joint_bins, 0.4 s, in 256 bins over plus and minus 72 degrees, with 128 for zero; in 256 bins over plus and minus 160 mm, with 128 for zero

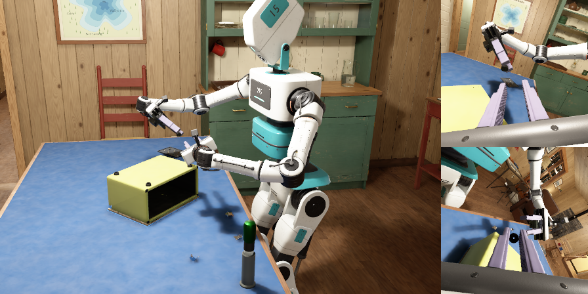R joints 58 34 -45 64 130 -101 50, 467 -109 266, -42 86 -28, 54 48 69, 19. L joints 43 43 -53 96 139 -55 125, 443 5 253, -7 -99 -9, -90 3 44, 32. Torso joints 364. Base. Camera 906 1672 829, -31 -89 -33, -94 33 1

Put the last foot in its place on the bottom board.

147 125 112 120 104 128 160 27 150 146 119 147 98 121 144 64 128 128 128 128
